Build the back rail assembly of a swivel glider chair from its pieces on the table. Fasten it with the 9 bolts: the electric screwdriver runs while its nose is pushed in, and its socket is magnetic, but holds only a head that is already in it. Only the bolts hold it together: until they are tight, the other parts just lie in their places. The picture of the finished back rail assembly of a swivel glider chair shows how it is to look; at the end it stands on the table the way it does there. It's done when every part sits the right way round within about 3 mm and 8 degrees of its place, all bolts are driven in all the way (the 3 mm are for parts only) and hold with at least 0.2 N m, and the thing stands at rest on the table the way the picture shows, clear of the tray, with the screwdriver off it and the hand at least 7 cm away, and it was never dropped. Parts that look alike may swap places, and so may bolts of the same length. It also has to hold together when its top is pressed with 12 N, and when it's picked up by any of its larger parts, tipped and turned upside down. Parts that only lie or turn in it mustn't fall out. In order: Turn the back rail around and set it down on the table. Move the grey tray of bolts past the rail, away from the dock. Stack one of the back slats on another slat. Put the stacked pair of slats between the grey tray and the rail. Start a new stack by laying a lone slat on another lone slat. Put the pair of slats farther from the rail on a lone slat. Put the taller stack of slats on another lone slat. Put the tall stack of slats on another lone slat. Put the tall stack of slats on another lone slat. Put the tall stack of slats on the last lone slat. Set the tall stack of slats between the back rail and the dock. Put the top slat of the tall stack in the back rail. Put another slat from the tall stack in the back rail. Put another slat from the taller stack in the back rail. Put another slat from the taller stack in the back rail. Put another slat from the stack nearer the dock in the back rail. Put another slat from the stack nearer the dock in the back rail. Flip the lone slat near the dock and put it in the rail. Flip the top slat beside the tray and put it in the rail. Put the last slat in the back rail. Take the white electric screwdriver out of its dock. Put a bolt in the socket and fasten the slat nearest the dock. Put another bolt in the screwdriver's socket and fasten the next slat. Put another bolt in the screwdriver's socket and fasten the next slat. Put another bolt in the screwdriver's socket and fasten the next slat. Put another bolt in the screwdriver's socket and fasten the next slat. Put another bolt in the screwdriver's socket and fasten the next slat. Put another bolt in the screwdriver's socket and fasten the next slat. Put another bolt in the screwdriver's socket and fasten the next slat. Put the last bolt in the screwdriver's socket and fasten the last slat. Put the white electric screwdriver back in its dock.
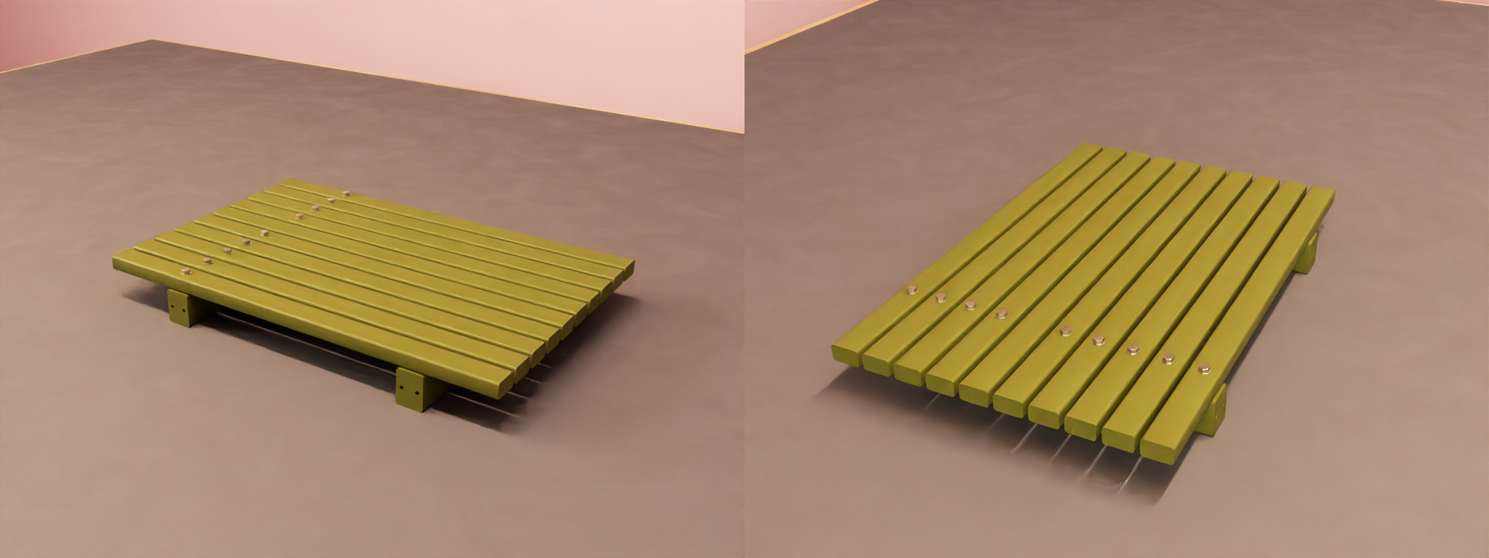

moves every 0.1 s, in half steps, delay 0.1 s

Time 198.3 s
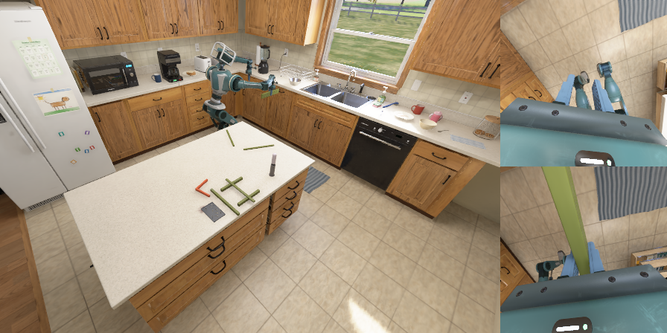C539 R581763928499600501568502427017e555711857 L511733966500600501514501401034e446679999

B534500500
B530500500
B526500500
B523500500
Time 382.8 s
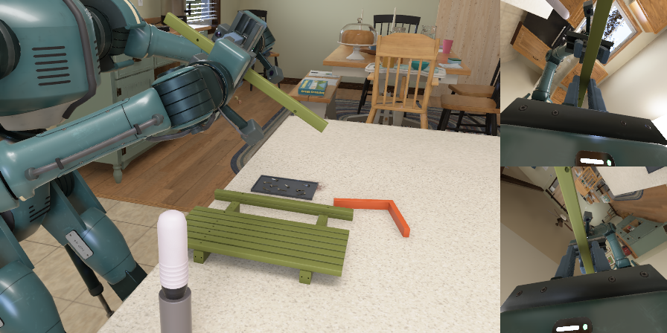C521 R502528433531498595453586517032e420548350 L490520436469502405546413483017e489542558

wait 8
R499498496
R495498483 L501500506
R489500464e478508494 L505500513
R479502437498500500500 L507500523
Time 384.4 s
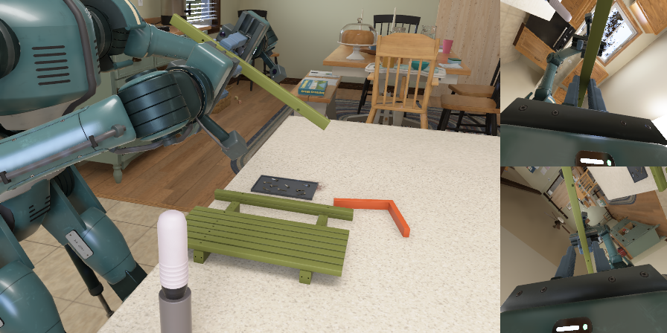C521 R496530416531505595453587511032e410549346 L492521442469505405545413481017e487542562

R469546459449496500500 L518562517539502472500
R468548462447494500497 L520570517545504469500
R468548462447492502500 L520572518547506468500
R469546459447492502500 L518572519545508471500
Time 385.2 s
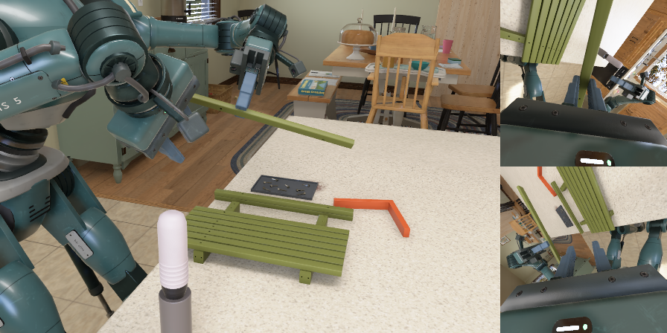C521 R482549397522571567455568443033e402535341 L500550450478570432505431428017e491526559

R467542458451486508504 L519564525548514474500
R467542458451486510500 L521562524546514477500
R467542456451484510497 L521562522547516479500
R469540455453484511500 L521560522547516480500
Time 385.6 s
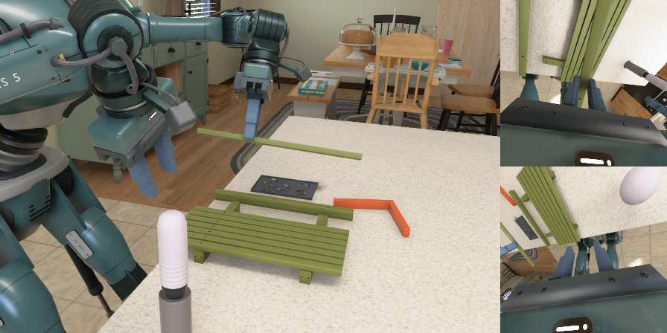C521 R475559387512592537459538417037e403532340 L504565456488593464486463408017e496521549

R469536459455484511500 L521556522545516481500
R475528468465488509500 L518542519536512485500e509486451
R484516479477494507500e506496501 L511526512523506491500
R492506489489496504500 L503512505511504496500
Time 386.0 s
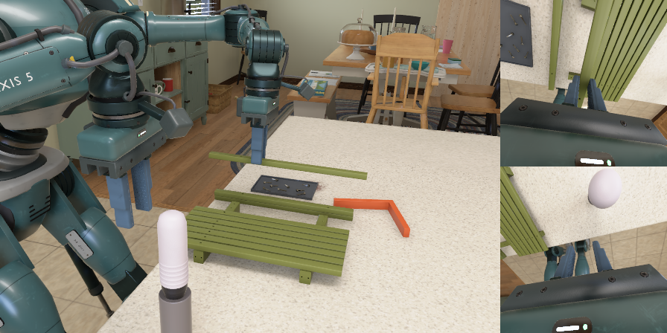C521 R468566379502600507468507406034e404531340 L508577461498600497473496404017e498518537

hold
L500500500
hold
hold
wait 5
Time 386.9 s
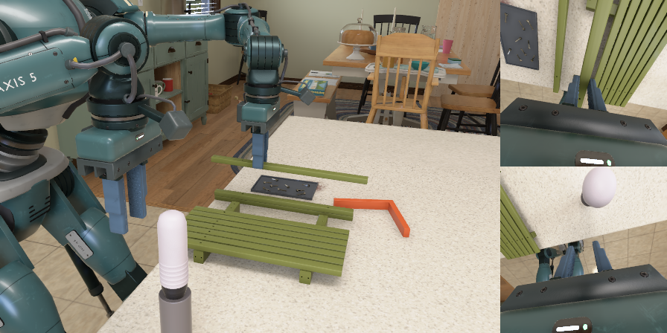C521 R467567377500600502469502405034e404531340 L509579461500600502471502404017e499518535

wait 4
L498506498
L491520494500500502500
L479540488501500504500
L471562479501500504500
L469574478501500504500
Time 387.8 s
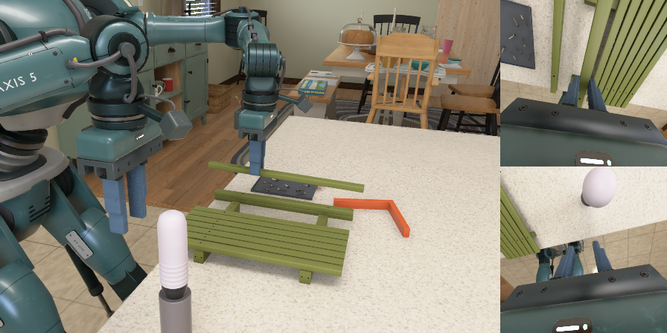C521 R467567377500600502469502405034e404531340 L507584460499600502471502404017e499521534

L478568482499500504500
L490552492
L497532496
L500518498e499502494
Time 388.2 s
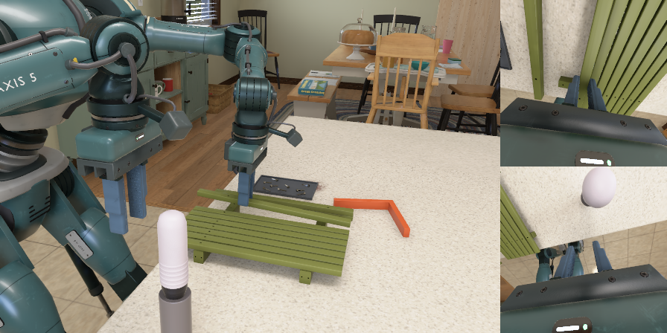C521 R467567377500600502469502405034e404531340 L502598456496600502471501404017e499529529

Re500498500 L500508498
L500504500
L499502504
L499498506500500502500
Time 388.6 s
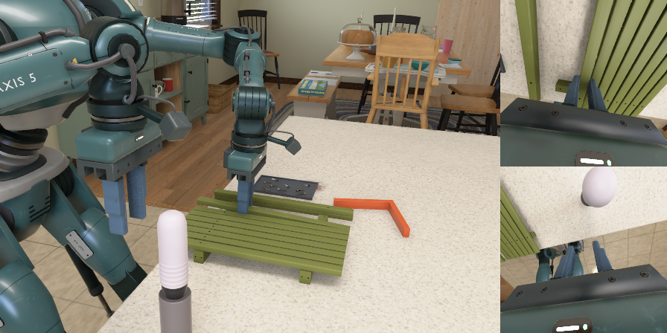C521 R467567377500600502469502405034e404531340 L502601456496600502471501404017e499530529

L499500506
L501500506502498502500
L501498504
L500498500
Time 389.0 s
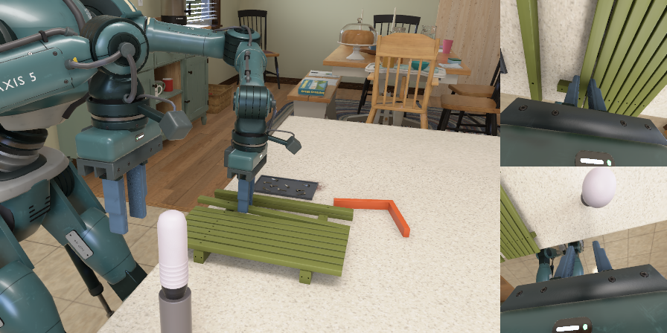C521 R467567377500600502469502405034e404530340 L502601457496600502470500405017e499530530

L499500494
L498500492500498502500
hold
hold
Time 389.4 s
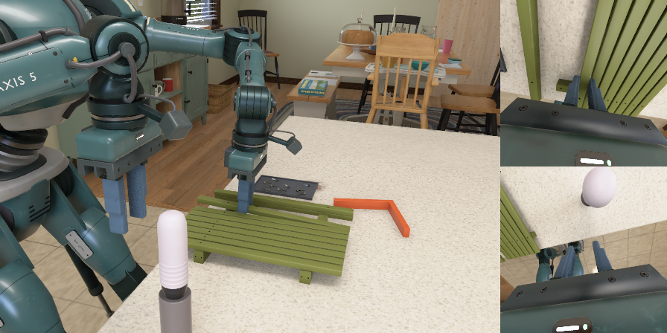C521 R467567377500600502469502405034e404530340 L502600456495600502472501404016e499530528

L501502504
L504502507500502502500
hold
L502502502
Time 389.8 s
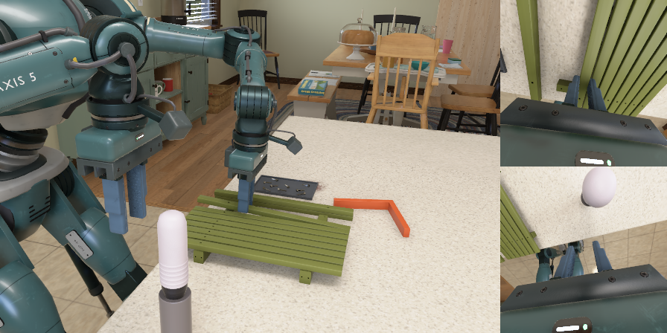C521 R467567377500600502469502405034e404530340 L502600456495600502471501404016e499530529

L501502496
L501502494e502494489
hold
L502500498500500502500
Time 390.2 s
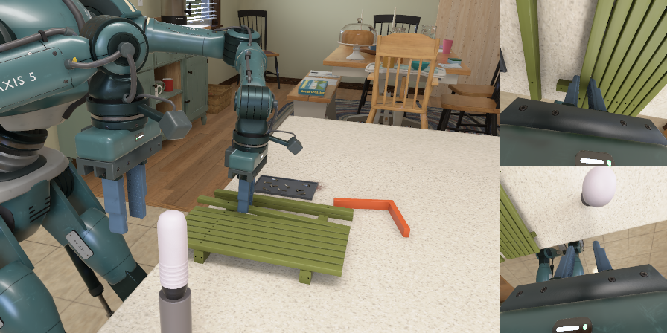C521 R467567377500600502469502405034e404531340 L502601456495600503471501404017e499529528

L500500500
hold
L500502502
L500502502500500502515
L500502500500500502504
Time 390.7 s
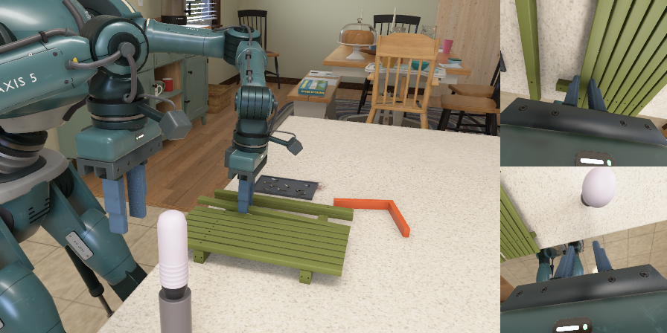C521 R467567377500600502469502405034e405531340 L502601456494600503471501404016e499529528

hold
hold
hold
hold
L500498500500500500503
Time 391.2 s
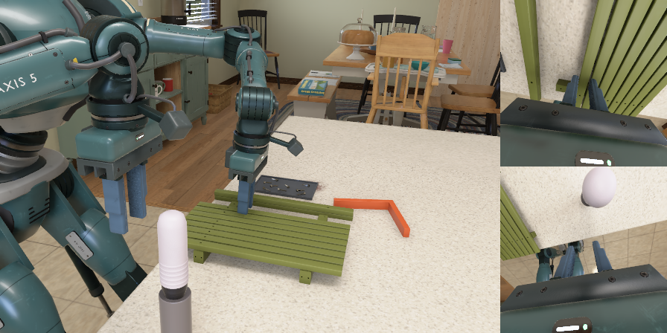C521 R467567377500600502469502405034e405531340 L502601456494600503471501404020e499530528

L500492500
L504482501499500496527
L515468501498500488500
L526454499494500479534
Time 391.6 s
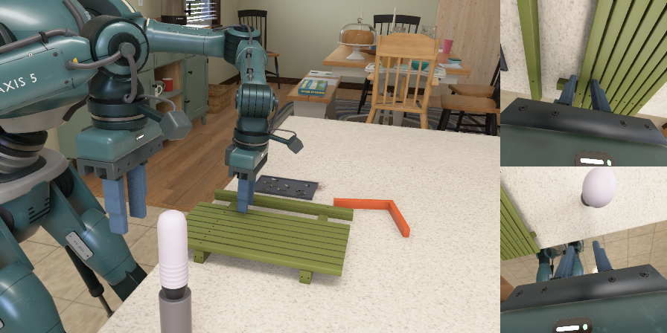C521 R467567377500600502469502405034e405531340 L502599456495600502471501404032e499529529

L538442497490500469500
L542440496491500467500
L534456497493500473500
L522472498495500483500
